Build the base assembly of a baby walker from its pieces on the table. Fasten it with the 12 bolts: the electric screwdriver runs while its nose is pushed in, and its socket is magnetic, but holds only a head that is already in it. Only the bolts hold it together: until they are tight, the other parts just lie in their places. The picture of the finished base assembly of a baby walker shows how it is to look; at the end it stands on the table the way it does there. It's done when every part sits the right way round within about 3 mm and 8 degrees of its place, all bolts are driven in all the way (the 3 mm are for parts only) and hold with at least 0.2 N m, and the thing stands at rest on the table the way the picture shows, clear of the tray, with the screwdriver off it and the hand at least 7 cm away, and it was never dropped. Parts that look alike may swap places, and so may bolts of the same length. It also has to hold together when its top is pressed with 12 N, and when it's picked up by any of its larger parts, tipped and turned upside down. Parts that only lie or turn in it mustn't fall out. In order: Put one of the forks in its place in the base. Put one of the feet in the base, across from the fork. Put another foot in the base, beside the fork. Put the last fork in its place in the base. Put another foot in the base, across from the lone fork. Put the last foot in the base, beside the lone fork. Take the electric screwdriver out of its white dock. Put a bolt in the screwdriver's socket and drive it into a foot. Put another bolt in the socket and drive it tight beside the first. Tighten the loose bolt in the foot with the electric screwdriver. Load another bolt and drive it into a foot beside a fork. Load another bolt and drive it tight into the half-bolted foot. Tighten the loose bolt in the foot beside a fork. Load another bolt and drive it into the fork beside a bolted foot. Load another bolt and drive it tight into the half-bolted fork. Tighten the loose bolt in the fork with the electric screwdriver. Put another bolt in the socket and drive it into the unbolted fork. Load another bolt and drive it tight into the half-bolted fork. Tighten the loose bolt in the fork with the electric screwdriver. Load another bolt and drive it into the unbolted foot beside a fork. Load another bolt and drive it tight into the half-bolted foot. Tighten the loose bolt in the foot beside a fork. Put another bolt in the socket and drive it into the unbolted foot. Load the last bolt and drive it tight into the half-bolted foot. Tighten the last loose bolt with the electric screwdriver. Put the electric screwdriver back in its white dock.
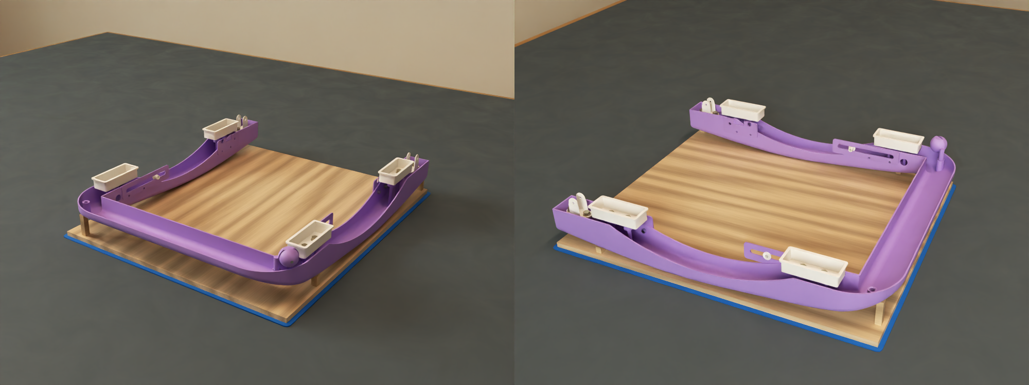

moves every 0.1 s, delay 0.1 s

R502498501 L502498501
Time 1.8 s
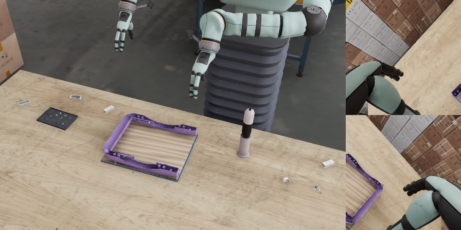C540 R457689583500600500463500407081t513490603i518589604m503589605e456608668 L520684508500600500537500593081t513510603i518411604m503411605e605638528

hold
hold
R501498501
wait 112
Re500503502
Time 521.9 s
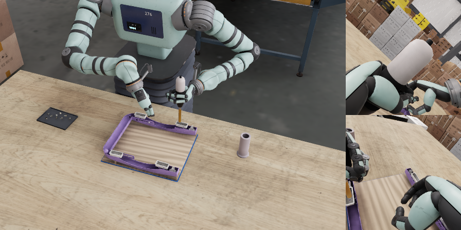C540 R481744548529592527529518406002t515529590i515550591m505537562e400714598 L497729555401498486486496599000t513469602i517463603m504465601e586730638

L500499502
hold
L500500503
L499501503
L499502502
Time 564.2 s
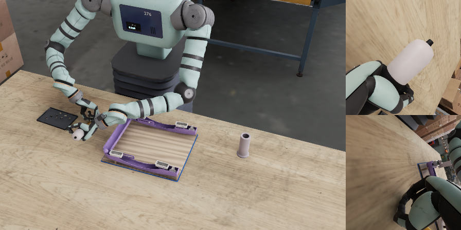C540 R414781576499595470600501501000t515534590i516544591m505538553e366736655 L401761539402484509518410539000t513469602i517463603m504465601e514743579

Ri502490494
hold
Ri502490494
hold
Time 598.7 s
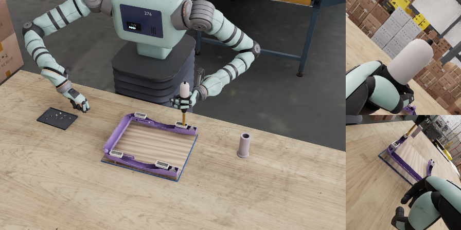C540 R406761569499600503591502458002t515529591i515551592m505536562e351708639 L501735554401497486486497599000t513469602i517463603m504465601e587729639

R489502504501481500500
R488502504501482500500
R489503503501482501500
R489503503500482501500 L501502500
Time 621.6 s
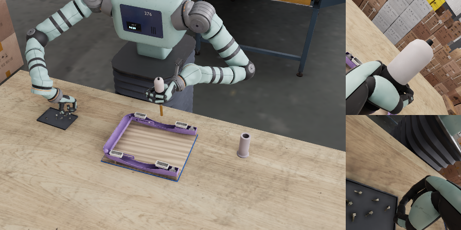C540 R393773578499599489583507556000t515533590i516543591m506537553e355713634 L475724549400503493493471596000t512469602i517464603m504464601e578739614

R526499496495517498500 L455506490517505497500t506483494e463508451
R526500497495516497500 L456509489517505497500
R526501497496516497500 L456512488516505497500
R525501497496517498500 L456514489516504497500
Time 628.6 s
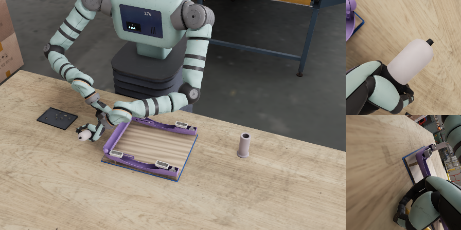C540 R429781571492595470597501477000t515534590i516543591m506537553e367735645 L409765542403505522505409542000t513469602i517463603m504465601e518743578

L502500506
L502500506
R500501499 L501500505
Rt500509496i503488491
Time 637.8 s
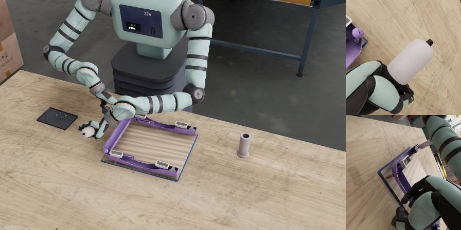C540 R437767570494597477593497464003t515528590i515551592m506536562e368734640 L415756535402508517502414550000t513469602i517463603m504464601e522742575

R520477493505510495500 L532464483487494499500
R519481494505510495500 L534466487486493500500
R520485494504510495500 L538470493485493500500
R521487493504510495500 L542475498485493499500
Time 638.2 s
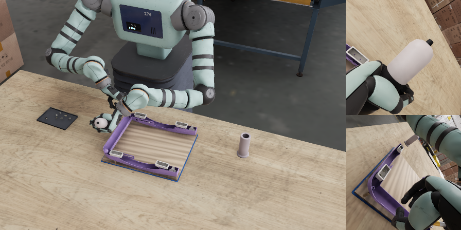C540 R446758567498599485586494449003t515528590i515551592m506536562e373733632 L430741527401511505495426567000t513469602i517463603m504464601e533741574

R521489493504510495500 L545479503484493499500
R520489494504510495500 L547481506484493500500e537504521
R519489494504510495500 L548481506484492500500
R519489494504510495500 L547481506484492499500
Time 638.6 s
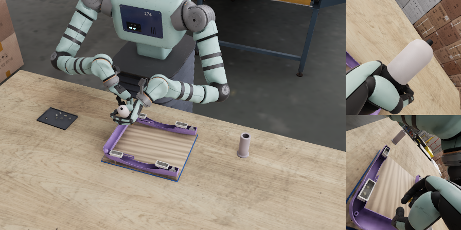C540 R455754564504600492576492436003t515528590i515551592m506536562e380734625 L450732528401511491486444581000t513469602i517463603m504464601e548743582

R519488494504510496500e519502488 L546481508484493499500
R519488494504510496500 L546483510484493500500
R519489493504510495500 L546487513485493500500e534498539
R519492494504510495500 L546492517486493499500
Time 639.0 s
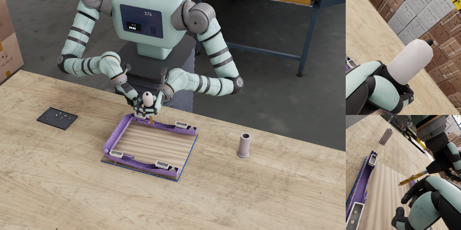C540 R464749560510599498565492425003t515528590i515551592m506536562e388734620 L471725531403508477476465590000t513469602i517463603m504464601e564743595

R518495495504510495500 L547498521486493499500
R518498495504510495500e513497490 L546502524487494500500e526492563
R519501494504510495500e509492488 L544505526488494500500
R519503494504510495500e508492488 L540507525489494500500
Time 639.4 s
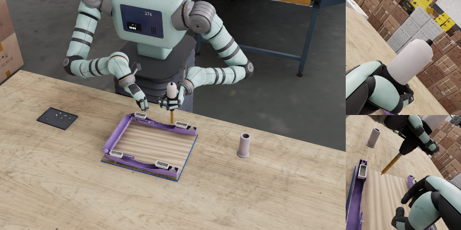C540 R473748557517598503552493415003t515528590i515551592m506536562e395734615 L492724539406503467467483593000t513469602i517463603m504464601e577740619

R517504494503509495500e509494490 L534509522490495500500
R515504495503508496500 L527509518492496499500
R512504497502507497500 L518509512495498499500
R508502499501505498500 L510508508497499500500
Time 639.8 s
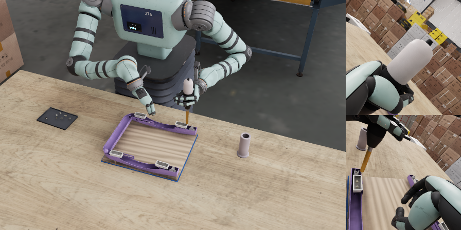C540 R481751554524597505540495408003t515528590i515551592m506536562e400732611 L506728548408499461461496592000t513469602i517463603m504464601e579736644

R503500500501502499500e501497498 L504505504
L501502502
Re497497498
R500499502
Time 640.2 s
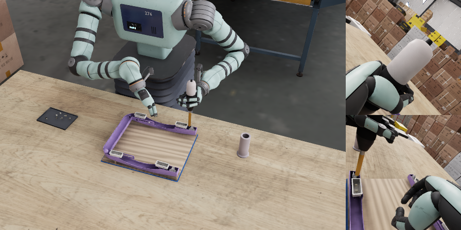C540 R483751554526596506537496407003t515528590i515551592m506536562e402731610 L508731549408497460460497592000t513469602i517463603m504464601e577736650

hold
hold
R499498501
hold
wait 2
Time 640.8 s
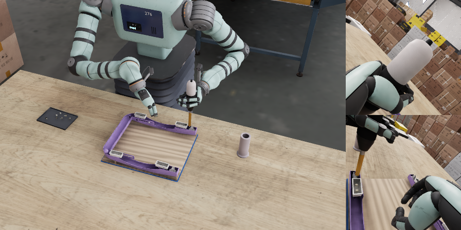C540 R483752554526596506537496407003t515528590i515551592m506536562e401731610 L508731549408497460460497592000t513469602i517463603m504464601e577736650

hold
hold
hold
hold
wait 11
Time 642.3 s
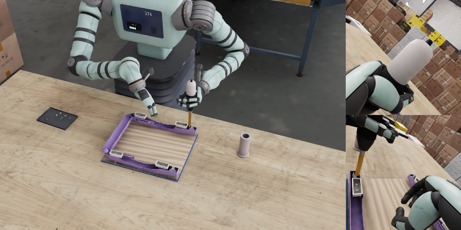C540 R483752554526596506537496407003t515528590i515551592m506536562e401731610 L508731549408497460460497592000t513469602i517463603m504464601e577736650

hold
hold
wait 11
L500499502
hold
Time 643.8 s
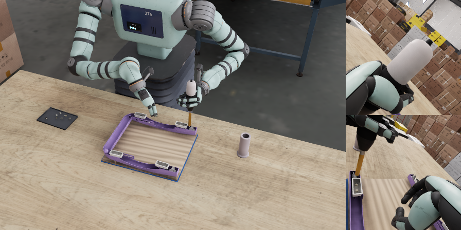C540 R483752554526596506537496407003t515528590i515551592m506536562e401731610 L508731549408497460460497592000t513469602i517463603m504464601e577736650

L500499502
L500499503
L500501503
L500502502
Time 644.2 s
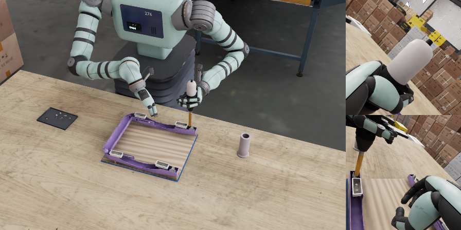C540 R483752554526596506537496407003t515528590i515551592m506536562e401731610 L509731549408497460460497592000t513469602i517463603m504464601e576736651

L500502501
L500502501
hold
L500499502
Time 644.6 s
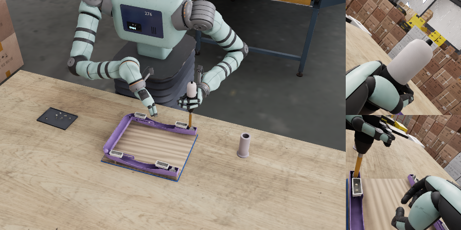C540 R483752554526596506537496407003t515528590i515551592m506536562e401731610 L509733549408497460460497592000t513469602i517463603m504464601e576736651

hold
hold
hold
hold
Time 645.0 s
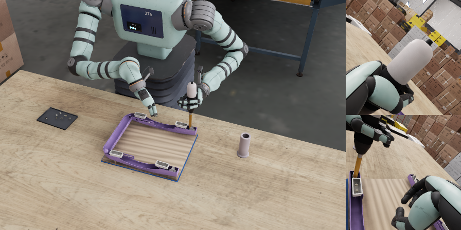C540 R483752554526596506537496407003t515528590i515551592m506536562e401731610 L509734549408497460460497592000t513469602i517463603m504464601e576736652

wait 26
L498500501
L498502501
L499501501
hold
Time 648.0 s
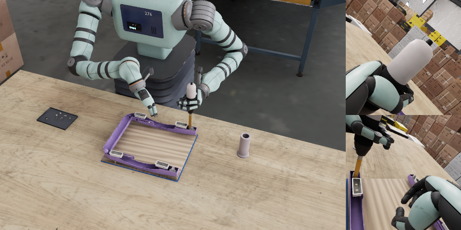C540 R483752554526596506537496407003t515528590i515551592m506536562e401731610 L509735549408497460460497592000t513469602i517463603m504464601e575737652

L500498501
hold
L500498501
L500498501
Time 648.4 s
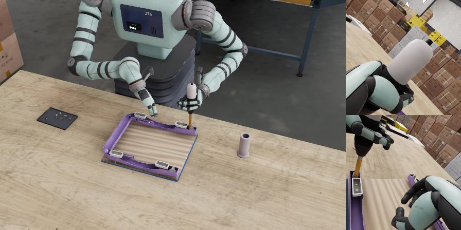C540 R483752554526596506537496407003t515528590i515551592m506536562e401731610 L509735549408497460460497592000t513469602i517463603m504464601e575737651

L500498501
hold
hold
hold
hold
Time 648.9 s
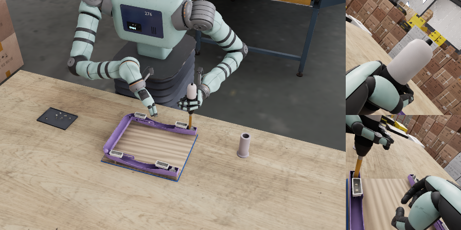C540 R483752554526596506537496407003t515528590i515551592m506536562e401731610 L509735549408497460460497592000t513469602i517463603m504464601e575737651

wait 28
L500499501
L500501502
L500501502
hold
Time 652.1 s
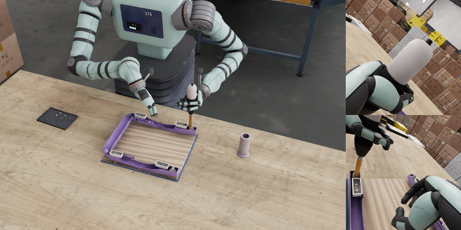C540 R483751554526596506537496407003t515528590i515551592m506536562e401731610 L509735549408497460460497592000t513469602i517463603m504464601e575737652

hold
L499499500
hold
hold
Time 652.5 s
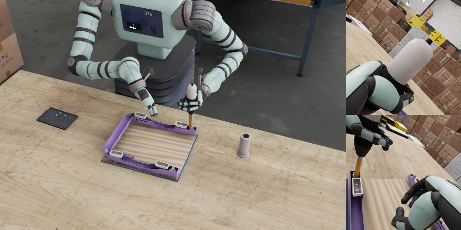C540 R483752554526596506537496407003t515528590i515551592m506536562e401731610 L509735549408498460460497592000t513469602i517463603m504464601e575737651

L499499501
hold
hold
hold
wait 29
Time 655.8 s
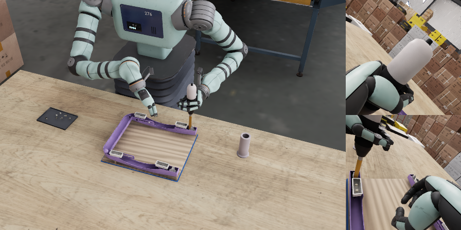C540 R483751554526596506537496407003t515528590i515551592m506536562e401731610 L509735549408498460460497592000t513469602i517463603m504464601e575737651

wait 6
R495499502500502500500
R490499504500503500500
R481499507500505501500e483500506 L500500502500500501500
R471500510500507501500 L500501502
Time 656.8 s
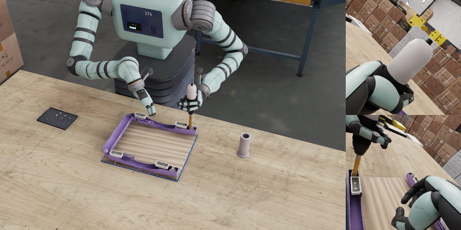C540 R481752555526596505535496406003t515528590i515551592m506536562e400732611 L509735549408498460460497592000t513469602i517463603m504464601e575737651

R462500511501510502500e472502514 L500502501
R456500511501512503500 L500502501
R452501512501512503500 L500503501499500501500
R450502512502512503500
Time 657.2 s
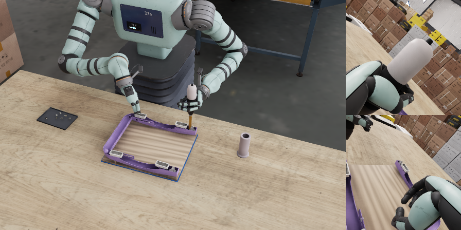C540 R465752559524597502521497402003t515528590i515551592m506536562e388732617 L509736549408498460460497592000t513469602i517463603m504464601e575737651

R451503512502513503500 L500502501
R453504513501513503500 L500502500
R452507513501512503500 L500502500
R451510513502512503500 L500502500
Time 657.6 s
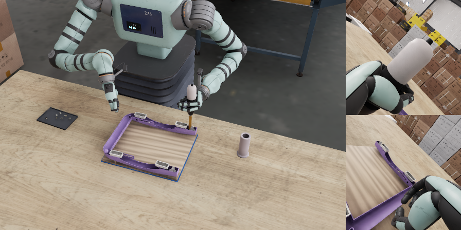C540 R443754564520598499502499400003t515528590i515551592m506536562e376733629 L509736549408498461461497592000t513469602i517463603m504465601e575737652

R452510513501512503500
R453509512501512503500
R453508512501512503500 L501502500
R453507511501513503500
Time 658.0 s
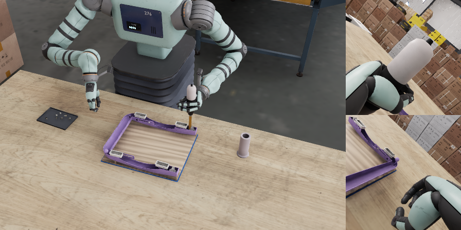C540 R422758570517599497484500401003t515528590i515551592m506536562e365732644 L509737549408498461461497592000t513469602i517463603m504465601e575737651

R454507511501513503500e482488526
R455508511501512503500
R455510511501512503500
R456513511501512503500
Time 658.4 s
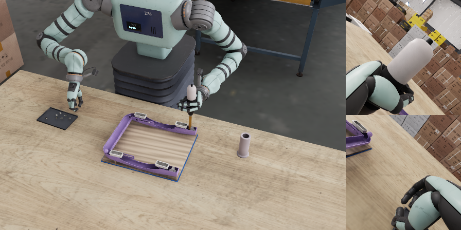C540 R401762575513599496465501406003t515528590i515551592m506536562e357727657 L509737549408498460461497592000t513469602i517463603m504465601e575737651

R456516511501512503500 L501502500
R455517510501512503500
R457516510501511503500 L501501500
R461515509501510503500 L501499500
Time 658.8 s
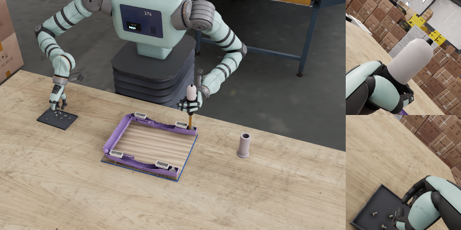C540 R381770579508600496449501414003t515528590i515551592m506536562e354724668 L509737549408498460461498592000t513469602i517463603m504465601e575737652

R470512507501508502500 L501498500500499501500
R479509505500506502500 L501498500
R488506502500504502500 L501499500500500500500
R495503501 L501499501
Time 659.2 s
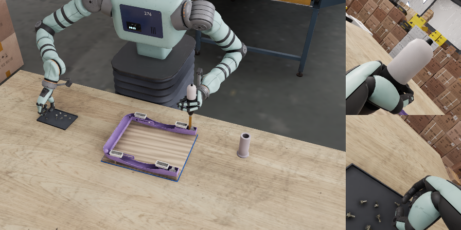C540 R366776582505600496439500421003t515528590i515551592m506536562e353722673 L509736549409498460460497592000t513469602i517463603m504465601e574737652

hold
hold
hold
hold
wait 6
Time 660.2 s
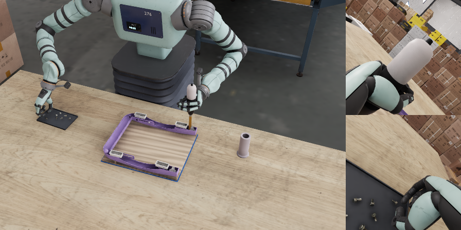C540 R365777583504600496437500422003t515528590i515551592m506536562e353723673 L509736549408498460460497592000t513469602i517463603m504464601e575737652

hold
hold
hold
hold
hold
hold
hold
Lt505482493
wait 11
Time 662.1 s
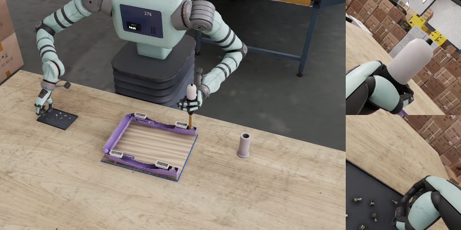C540 R365777583504600496437500422003t515528590i515551592m506536562e353723673 L509736549408498460460497592000t512469602i517464603m504464601e575737652

hold
hold
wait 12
R501499499
R501500496
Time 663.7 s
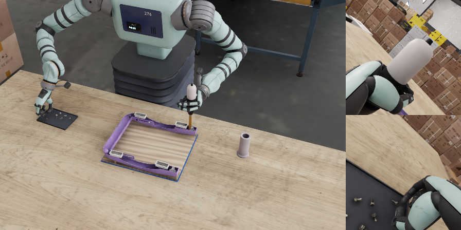C540 R365777583504600496437500422003t515528590i515551592m506536562e353723673 L509736549408498460460497592000t512469602i517464603m504464601e575737652

R501501494
R502502492
R502503494
R501504497
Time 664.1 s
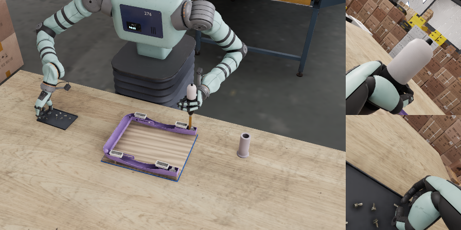C540 R365778580504600496437500422003t515528590i515551592m506536562e354724670 L509736549408498460460497592000t512469602i517464603m504464601e575737652

R500503499500500500500
R500502501
R501502501e499498499
R501502501
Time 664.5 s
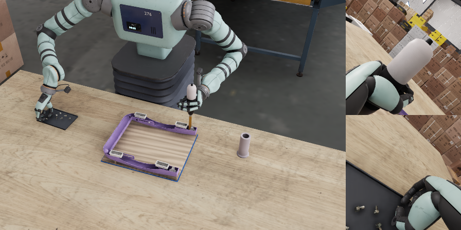C540 R365780579504600496437500422003t515528590i515551592m506536562e355725669 L509736549408498460460497592000t512469602i517464603m504464601e575737652

R501501501
R501501501
hold
Ri500499500
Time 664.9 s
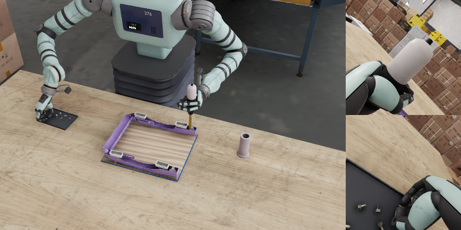C540 R365781579504600496437499422003t515528590i515551591m506536562e355725669 L509736549408498460460497592000t512469602i517464603m504464601e575737652

hold
hold
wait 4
Rt500504500i501495500
hold
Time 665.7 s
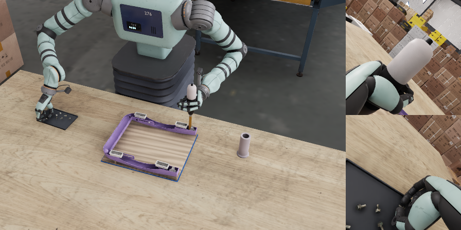C540 R365781579504600496437499422002t515529590i515550592m506536562e355725669 L509736549408498460460497592000t512469602i517464603m504464601e575737652

Rt500504500
Rt500503500i500495500
Rt500503500i500495500
Rt500503500 Lt506482493
